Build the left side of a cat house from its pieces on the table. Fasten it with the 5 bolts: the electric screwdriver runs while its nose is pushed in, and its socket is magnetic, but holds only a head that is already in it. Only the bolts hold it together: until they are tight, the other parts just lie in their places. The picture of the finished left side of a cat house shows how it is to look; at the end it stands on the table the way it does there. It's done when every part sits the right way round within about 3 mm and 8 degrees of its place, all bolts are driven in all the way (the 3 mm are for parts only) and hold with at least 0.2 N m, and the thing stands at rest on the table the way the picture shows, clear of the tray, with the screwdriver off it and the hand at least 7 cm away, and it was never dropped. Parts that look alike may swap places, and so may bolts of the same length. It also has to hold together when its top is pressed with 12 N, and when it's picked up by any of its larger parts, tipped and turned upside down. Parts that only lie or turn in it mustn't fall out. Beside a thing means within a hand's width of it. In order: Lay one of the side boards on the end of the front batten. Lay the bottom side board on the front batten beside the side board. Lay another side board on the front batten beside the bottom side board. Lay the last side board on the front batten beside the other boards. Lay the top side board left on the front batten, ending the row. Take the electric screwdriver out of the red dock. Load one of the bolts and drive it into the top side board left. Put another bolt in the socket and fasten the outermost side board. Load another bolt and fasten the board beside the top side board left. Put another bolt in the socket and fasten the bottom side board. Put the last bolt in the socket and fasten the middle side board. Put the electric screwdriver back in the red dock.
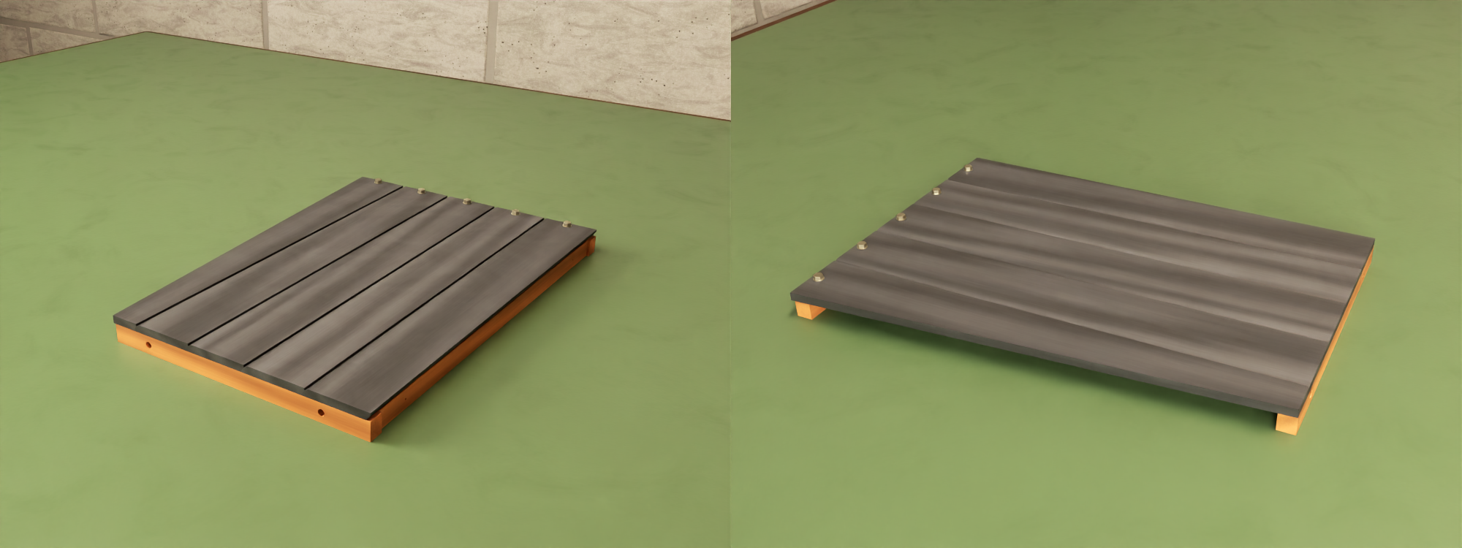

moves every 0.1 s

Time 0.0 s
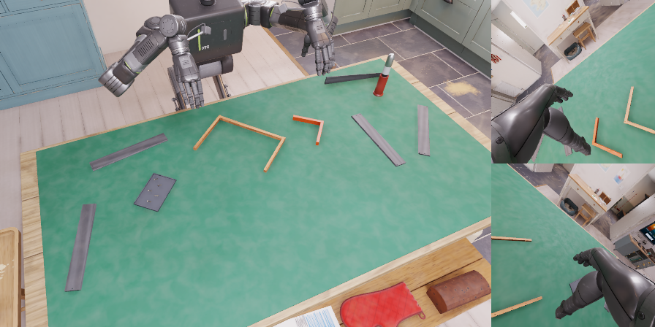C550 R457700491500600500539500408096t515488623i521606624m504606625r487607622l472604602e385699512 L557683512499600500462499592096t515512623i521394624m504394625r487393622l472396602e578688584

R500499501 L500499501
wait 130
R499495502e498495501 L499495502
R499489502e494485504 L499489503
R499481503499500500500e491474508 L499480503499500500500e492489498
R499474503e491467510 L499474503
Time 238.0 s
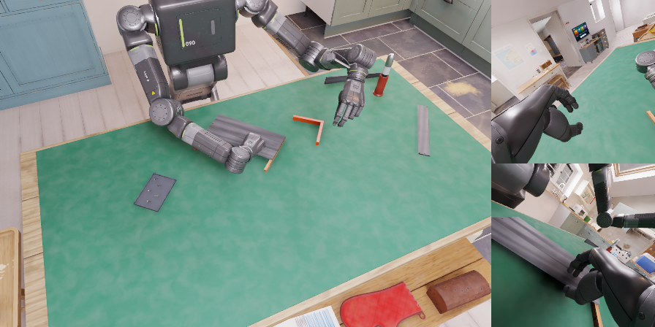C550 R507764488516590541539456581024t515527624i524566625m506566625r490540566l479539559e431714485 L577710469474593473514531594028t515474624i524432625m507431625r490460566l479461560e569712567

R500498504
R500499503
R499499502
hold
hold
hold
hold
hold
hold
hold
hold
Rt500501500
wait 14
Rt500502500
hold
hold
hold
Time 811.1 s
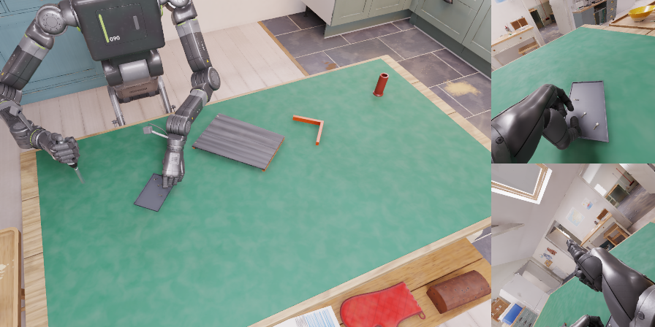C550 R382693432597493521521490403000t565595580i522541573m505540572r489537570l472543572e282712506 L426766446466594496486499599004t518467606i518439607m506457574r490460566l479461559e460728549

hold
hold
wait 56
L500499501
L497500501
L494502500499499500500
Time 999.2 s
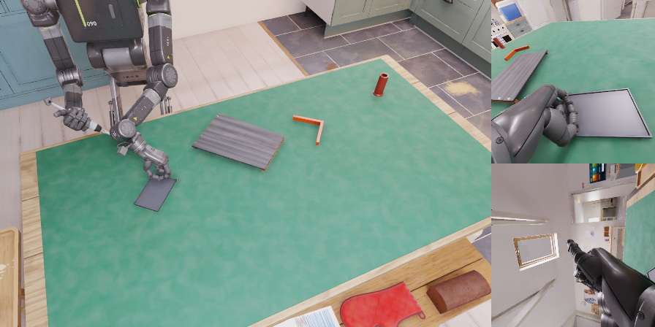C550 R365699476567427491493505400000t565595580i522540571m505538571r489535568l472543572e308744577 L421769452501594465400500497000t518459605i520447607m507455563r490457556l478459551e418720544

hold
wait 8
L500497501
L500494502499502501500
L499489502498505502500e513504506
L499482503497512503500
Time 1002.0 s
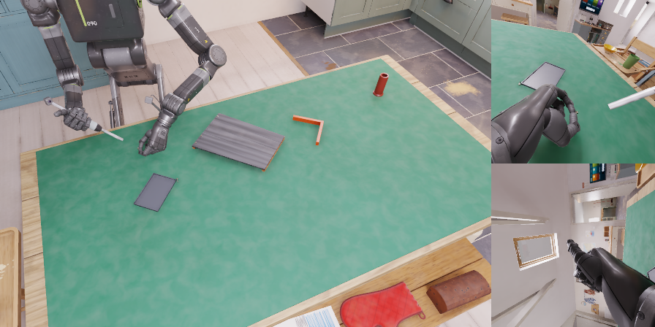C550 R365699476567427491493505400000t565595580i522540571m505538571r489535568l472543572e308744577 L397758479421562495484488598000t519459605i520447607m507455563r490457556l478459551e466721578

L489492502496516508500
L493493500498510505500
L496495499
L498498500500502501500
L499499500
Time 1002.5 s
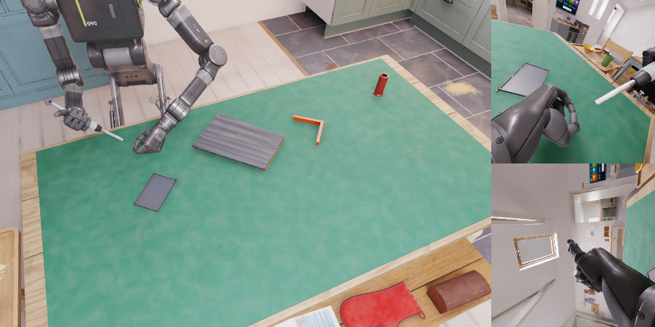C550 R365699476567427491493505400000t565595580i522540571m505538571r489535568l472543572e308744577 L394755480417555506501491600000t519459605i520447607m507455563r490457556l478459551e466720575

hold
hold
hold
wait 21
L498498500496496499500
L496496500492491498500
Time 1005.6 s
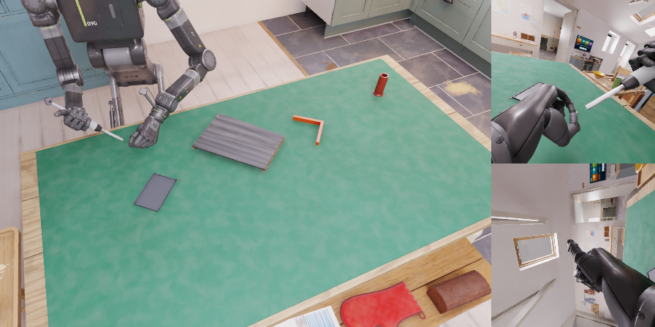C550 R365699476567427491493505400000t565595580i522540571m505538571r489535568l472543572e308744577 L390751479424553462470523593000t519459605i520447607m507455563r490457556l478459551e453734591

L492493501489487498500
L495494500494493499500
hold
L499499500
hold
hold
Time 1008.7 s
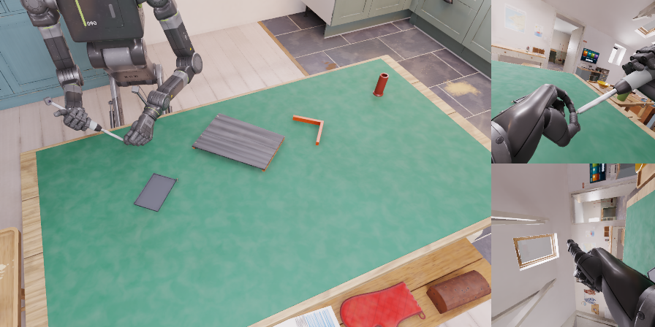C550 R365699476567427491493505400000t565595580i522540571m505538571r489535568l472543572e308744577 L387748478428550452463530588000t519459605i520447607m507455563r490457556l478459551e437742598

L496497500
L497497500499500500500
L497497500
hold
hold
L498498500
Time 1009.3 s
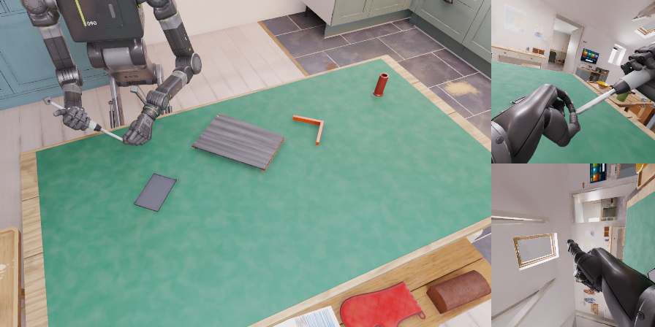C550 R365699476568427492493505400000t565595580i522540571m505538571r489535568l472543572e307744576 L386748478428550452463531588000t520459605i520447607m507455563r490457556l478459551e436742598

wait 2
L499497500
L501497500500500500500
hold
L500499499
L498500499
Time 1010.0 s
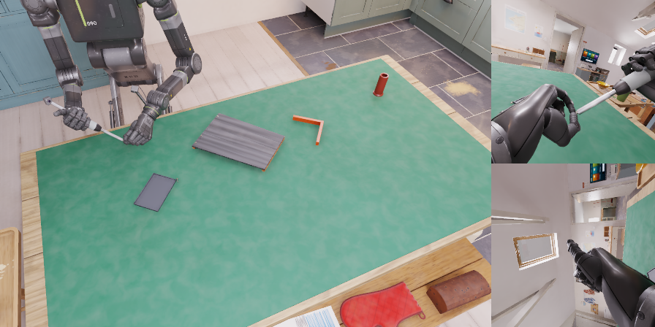C550 R365699476568427492493505400000t565595580i522540571m505538571r489535568l472543572e308744576 L387748478428550452463531588000t520459605i520447607m507455563r490457556l478459551e436742598

L497500499
L497500501
hold
L498499503
L499498503
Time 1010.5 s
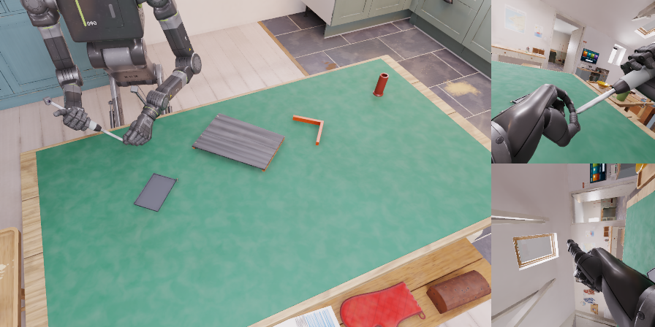C550 R365699476568427492493505400000t565595580i522540571m505538571r489535568l472543572e307744576 L386748479428550452463531588000t520459605i520447607m507455563r490457556l478459551e436742598

L500498503
L500497502
L500497501
L501497500
L501496499
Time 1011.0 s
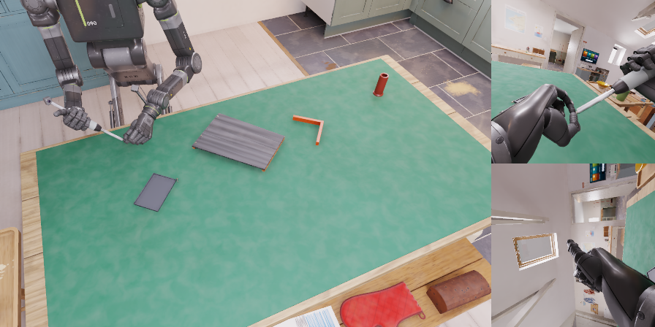C550 R365699476568427491493505400000t565595580i522540571m505538571r489535568l472543572e307744576 L387747479428550452463531588000t520459605i520447607m507455563r490457556l478459551e436742599

L502496498
L501497497
L500499497
L498500498
L496500500
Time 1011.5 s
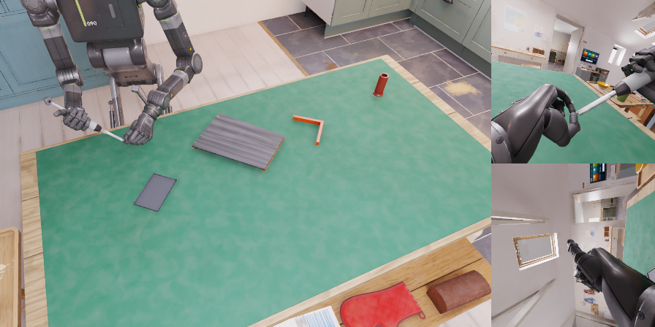C550 R365699476568427492493505400000t565595580i522540571m505538571r489535568l472543572e308744576 L387747478428550452463531588000t520459605i520447607m507455563r490457556l478459551e437742598

L496499501502502500500
L497498501506506501500
L499498500508509501500
L500498499509510501500
L500498499510510501500
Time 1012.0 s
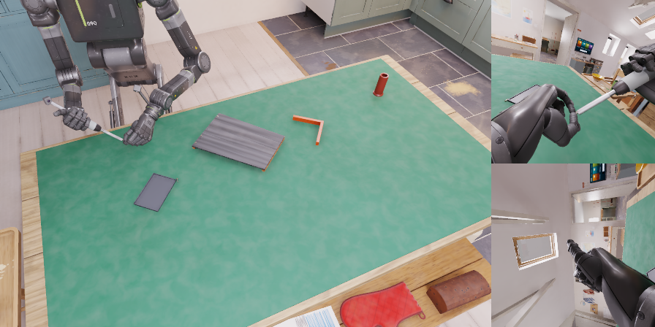C550 R365699476568427491493505400000t565595580i522540571m505538571r489535568l472543572e307744576 L386748479422553466473520594000t519459605i520447607m507455563r490457556l478459551e447737592

L499498499510510501500
L499498499510510501500
L499498498510510501500
L499498499508508501500i501510494
hold
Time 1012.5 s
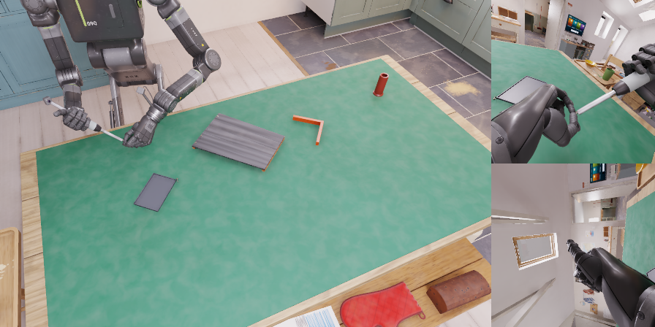C550 R365699476568427491493505400000t565595580i522540571m505538571r489535568l472543572e307744576 L386748479418555487488505599000t519459605i520447607m507455563r490457556l478459551e459728581

hold
hold
L499498500
hold
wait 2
L498499500501501500500
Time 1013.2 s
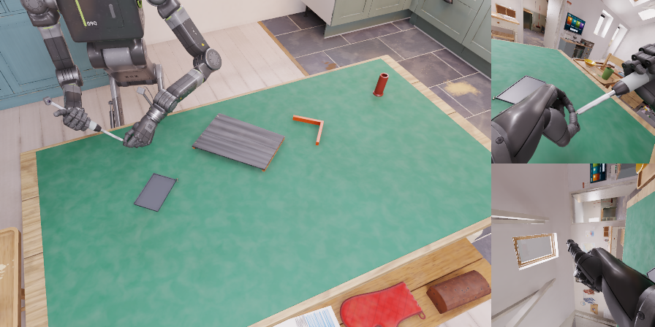C550 R365699476568427492493505400000t565595580i522540571m505538571r489535568l472543572e307744576 L386748479418555488488504599000t519459605i519447607m507455563r490457556l478459551e459727580

L498500499504505500500
L499501498507508500500
L500500498509509501500
L499500499510510501500
L499499500510510501500
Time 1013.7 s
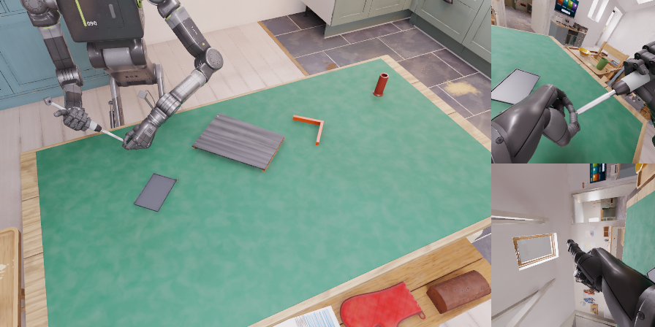C550 R365699476568427491493505400000t565595580i522540571m505538571r489535568l472543572e308744576 L385749479416554507502491600000t519459605i519447607m507455563r490457556l478459551e462723573

L499499499509510501500
L499499499509510501500
L499499500508509501500
L499498500505506500500
hold
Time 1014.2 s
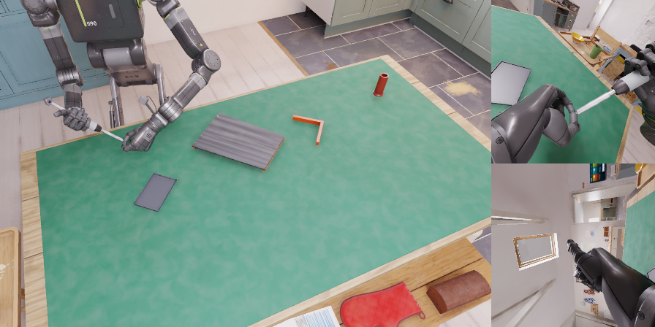C550 R365699476568427491493505400000t565595580i522540571m505538571r489535568l472543572e308744576 L385749480418551525516479596000t519459605i519447607m507455563r490457556l478459551e460720566

hold
L499499501
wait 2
Lt502486490
L499499501501500500500
L499499501504503500500
L499500500508507501500
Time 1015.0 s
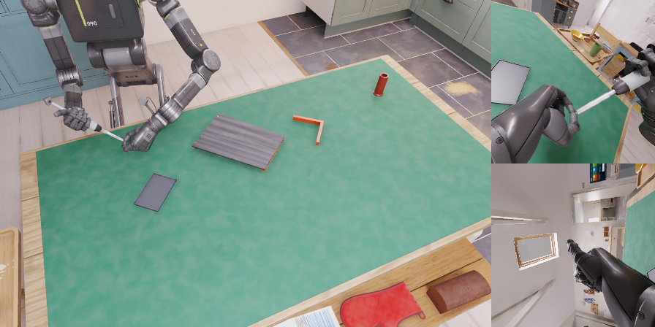C550 R365699476568427491493505400000t565595580i522540571m505538571r489535568l472543572e308744576 L385749480418550529519475595000t519459605i519447607m507455563r490457556l478459551e459719565

L499500500510509501500
L499500500510510501500
L499499500509510501500
L499499500509510501500
L499499500509510501500
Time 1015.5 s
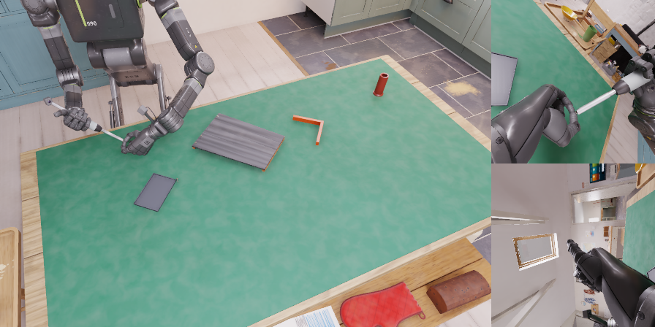C550 R365699476568427491493505400000t565595580i522540571m505538571r489535568l472543572e308744576 L385749481424542550535461585000t519459605i519447607m507455563r490457556l478459551e454716555

L499499500509509501500
L499499500506506501500
hold
L501499501
hold
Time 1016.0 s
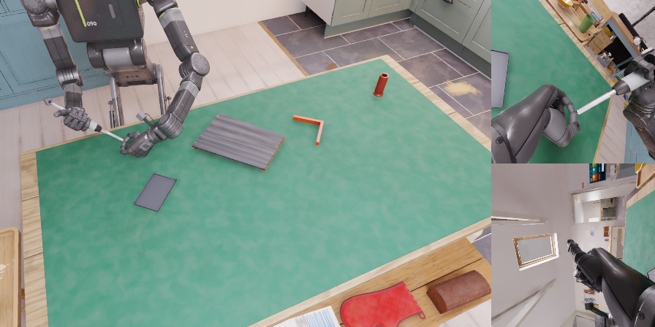C550 R365699476567427491493505400000t565595580i522540571m505538571r488535568l472543572e308744577 L385749481428537558541455579000t519459605i519447607m507455563r490457556l478459551e450713549

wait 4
L500499501
hold
hold
L500500501
hold
hold
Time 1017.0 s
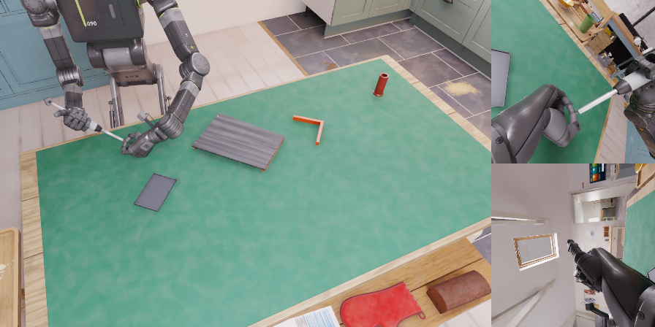C550 R365699476567427491493505400000t565595580i522540571m505538571r488535568l472543572e308744577 L386749481428537558541455580000t519459605i519447607m507455563r490457556l478459551e450713549

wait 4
L500499501
L501500502
L502500502496497499500
L503500502491492498500
L502499503485486498500
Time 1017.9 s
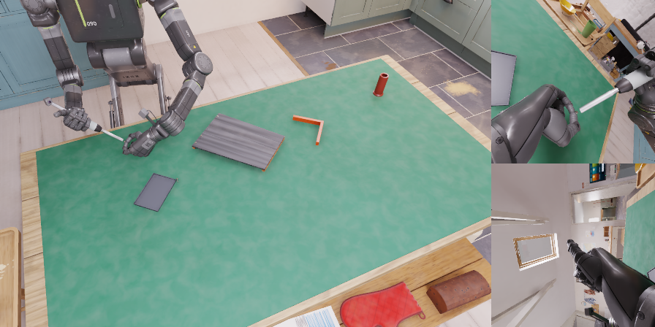C550 R365699476567427491493505400000t565595580i522540571m505538571r488535568l472543572e308744577 L387750481424543550535461585000t519459605i519447607m507455563r490457556l478459551e452715553

L501499503481480497500t501486490
L500498503479478497500
L499498503478477497500
L498499503478477497500
L497499504478477498500
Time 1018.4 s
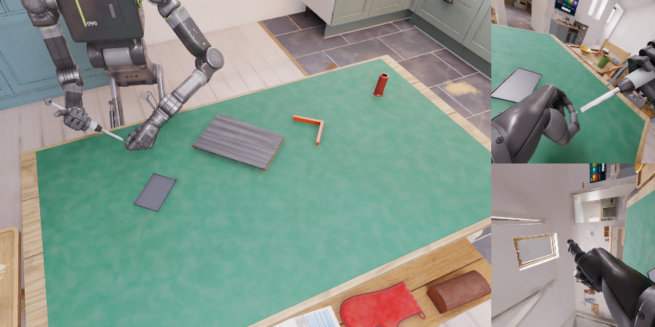C550 R365699476567427491493505400000t565595580i522540571m505538571r488535568l472543572e308744577 L387750480417556500497495600000t519459605i519447607m507455563r490457556l478459551e462722573

L497499504477478498500
L496500503478478498500
L496500502480480498500
L497502502484482498500
L499503501490488498500t500487492i502512493
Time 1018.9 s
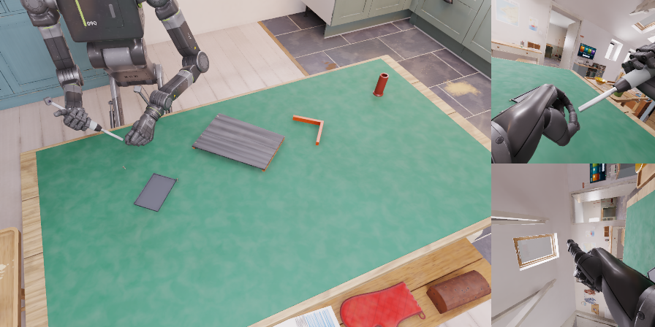C550 R365699476567427492493505400000t565595580i522540571m505538571r488535568l472543572e308744576 L387749479426551455465528589000t519457605i519448606m507455563r490457556l478459551e445739595

L500503500495494499500
L500499500501501500500
Li502512492
Lt500486491i502513492
hold
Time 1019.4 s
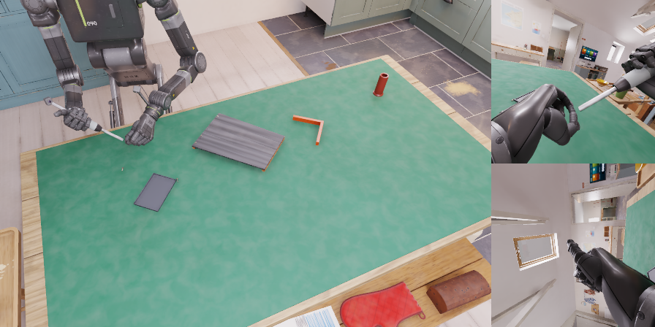C550 R365699476567427491493505400000t565595580i522540571m505538571r489535568l472543572e308744577 L387749479427551455465529589000t519457606i519449607m507455563r490457556l478459551e441740597

Lt501486491
Lt501485490i503513491
Lt501486490
Lt501486491i503513492
hold
Lt501487491i503512492
Lt500490493i502509494m500500501r500500501l500500501
Lt500490494m500500502r500500502
Lt500490493l501500502
Lr500500501
Lm500500501l501501501
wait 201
Lt500490494
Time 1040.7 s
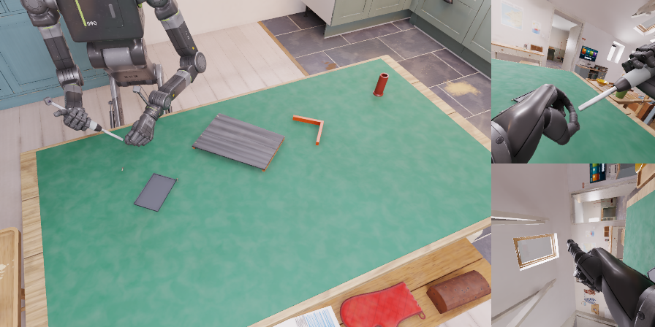C550 R365699476567427491493505400000t565595580i522540571m505538571r488535568l472543572e308744577 L387749479427551455465529589000t519457607i519449608m507456565r490458558l479459553e441740597

R494497499500500503500 L499499497502499498500t500491494i502508495
R487496497499500506500e484500496 L499500493505498494500t500490494i502509495
R473494492498500512500 L498501487511497488500t500493495i502506496m500500501r500501501l500500501
R461493487498500518500 L497503482516497482500t499497497i501503498m500502504r500500503l500500503
R452490484497500522500e427485477 L495505478519496479500t498506499i499494500m499500506r500502506l500501503
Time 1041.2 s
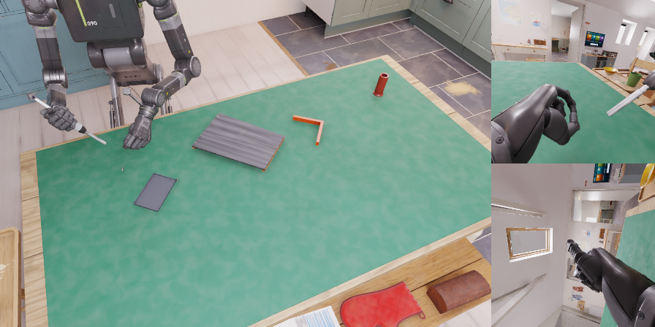C550 R354698473580441493492501400000t565595580i522540571m505538571r488535568l472543572e294743573 L387751474439570462466520592000t519458606i521449608m507457568r490458560l478460555e436741590

R451489484496500524500 L492508479521495477500t498501500i497496500m499500506r500500504e487490447
R452487485496500524500 L493511483522494476500t499506500i498493501m500500505r500500503l500500502e499482442
R453486487497500525500 L497513486521494476500t500506500i499494500m500500502r500500502l500500502e502476442
R455486488497500524500 L500516491518495480500i499495500m500500502r500501503e499477453
R457488488497500523500 L500517495514497485500r500501501l500500502
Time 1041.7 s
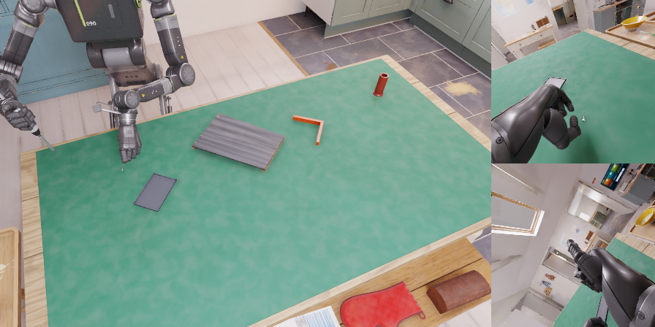C550 R331694466597477495494493400000t565595580i522540571m505538571r488535568l472543572e256725562 L386760467474596487462503592003t518466606i518440608m506456574r490460566l478460558e432733564

R465491490497500519500 L501517499509498490500r500501501
R476493494498500513500 L499515501504499495500
R488495498499500507500 L500511501l501501501
R496497500 L501507501
L501503501
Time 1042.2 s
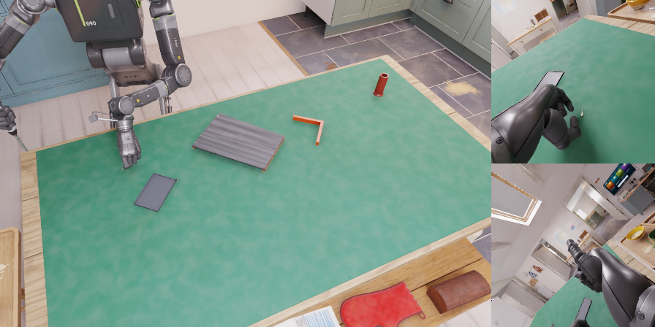C550 R322693463600493496495490401000t565595580i522540571m505538571r488535568l472543572e244712560 L386766467480598492461500592003t518466606i518439608m506456574r490460566l479461560e429731561

hold
hold
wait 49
L501499501500499500500
L501499501500494500500e497500498
L501499502500490500500
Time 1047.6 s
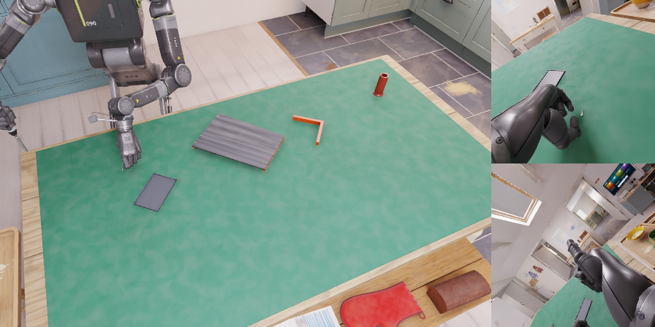C550 R322693463600493496495490401000t565595580i522540571m505538571r488535568l472543572e244712560 L386766468481598491456500590004t518466606i518439608m506456574r490460566l479461560e429732561

L501498502500488500500
L502498502500489500500
L502499502500493500500
hold
hold
hold
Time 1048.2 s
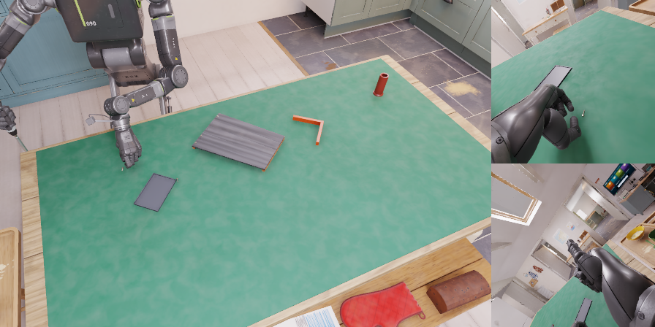C550 R322693463600493496495490401000t565595580i522540571m505538571r488535568l472543572e244712560 L387766468482598489445500584004t518466606i518439608m506456574r490460566l479461560e425732561

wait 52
L500499500t500496500i501504500
L500499500500501500500t500497499i500503499m500500499r500499499l500500499
L501501499500502501500t501492496i501508496m500500497r500500497l500500498
L501504498500502501500t501488493i502512493l500500497
L501507498500502500500t501488493i502511493m500500497r500500497l501500497
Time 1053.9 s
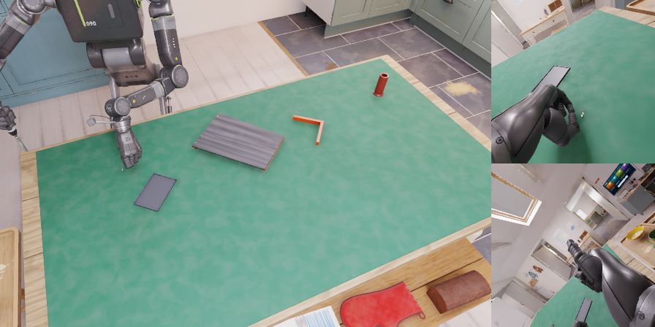C550 R322693463600493496495490401000t565595580i522540571m505538571r488535568l472543572e244712560 L387768467481598489447499585000t518459603i519447605m506457572r490460564l479461557e426732561

L500508499499502500500t501491496i502508496m500500497r500500497
L501507499m500500497r500500497l501499498
L501506500t499504503i496496503m500500504r500499503l500500503
L500504500i494495503l499499503
L498502501
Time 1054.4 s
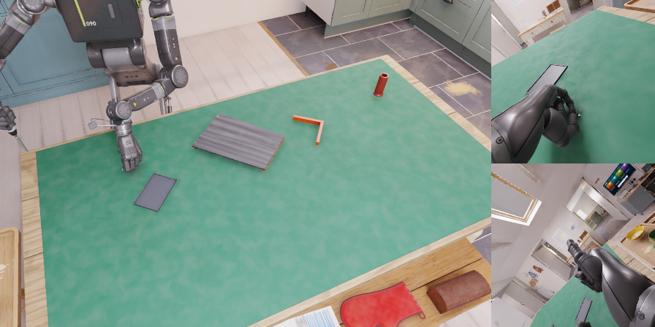C550 R322693463600493496495490401000t565595580i522540571m505538571r488535568l472543572e244712560 L386771466481598489449500586000t518461605i520444607m506457574r490459565l479460558e425732561

L497500502r500500502l500500502
L495499503t500501501l500501501
L495500503
L495500503
L495499502
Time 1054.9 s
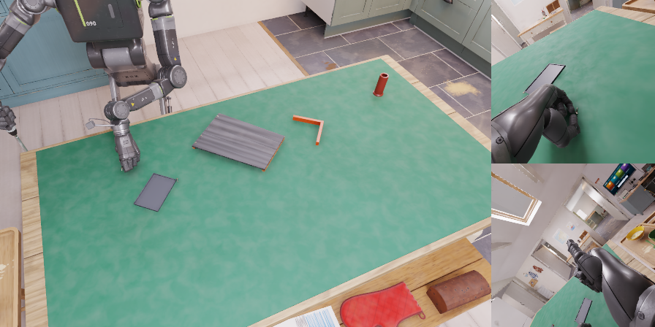C550 R322693463600493496495490401000t565595580i522540571m505538571r488535568l472543572e244712560 L384772467481598489449500586000t517462606i519444608m506457574r490460566l478461559e424733561

L495499501
L495499500
L496499500
L496498500
L496499499
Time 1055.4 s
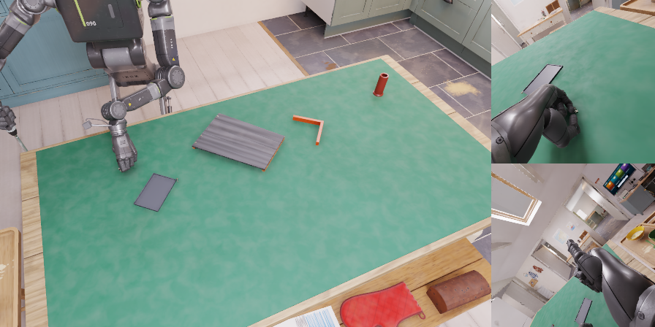C550 R322693463600493496495490401000t565595580i522540571m505538571r488535568l472543572e244712560 L381771467481598489449500586000t517462607i519444608m506457574r490460566l478461559e422733561

L497498499
L499497499
L501495500
L501494500500501500500
L502493499500505501500t500505500i499496500
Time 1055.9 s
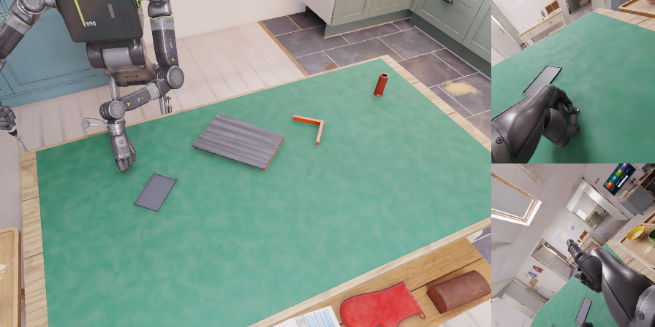C550 R322693463600493496495490401000t565595580i522540571m505538571r488535568l472543572e244712560 L380770466481598489450500586000t517462607i519443608m506457574r490460566l478461559e421732560

L502494498500513502500
L504495497500522503500t500504500e525493497
L505496496500527503500
L506496496500529504500
L505497495500530504500
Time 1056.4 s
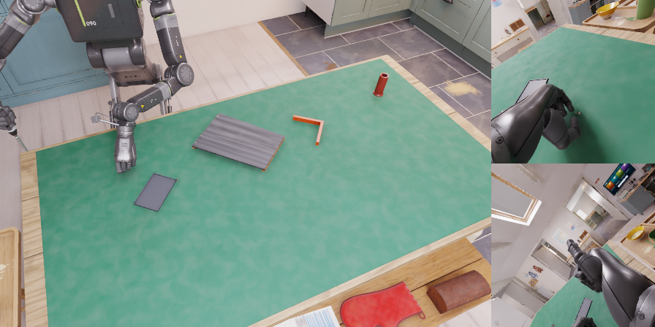C550 R322693463600493496495490401000t565595580i522540571m505538571r488535568l472543572e244712560 L381768464474597499488498599004t517467606i518440608m506456574r490460566l478461559e432729558

L505496495500531505500
L504496495500531505500
L505496495500530505500
L504497495500530504500
L504497495500528504500
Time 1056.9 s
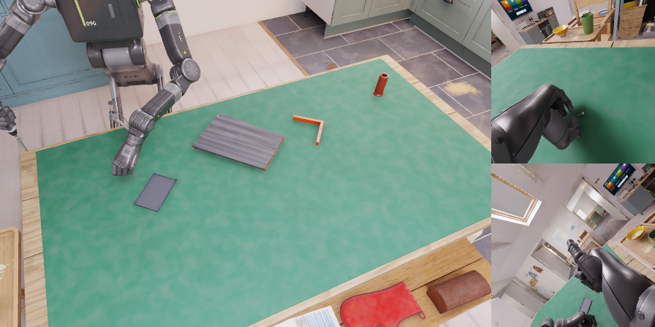C550 R322693463600493496495490401000t565595580i522540571m505538571r488535568l472543572e244712560 L382767462471595514540498592004t517467606i518440608m506456574r490460566l478461559e440720551

L503497496500525504500
L503497498500518503500
L502497499499510502500
hold
L501499501500500500500
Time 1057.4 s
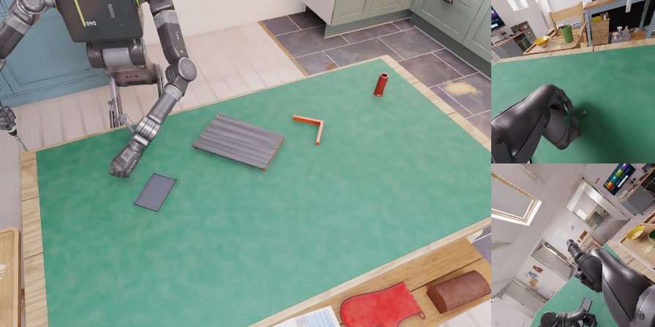C550 R322693463600493496495490401000t565595580i522540571m505538571r488535568l472543572e244712560 L382767461471594520558500581004t517467606i518440608m506456574r490460566l478461559e437715545

hold
hold
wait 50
L499499502500499500500
L496500504499498500500
L494503505499497500500
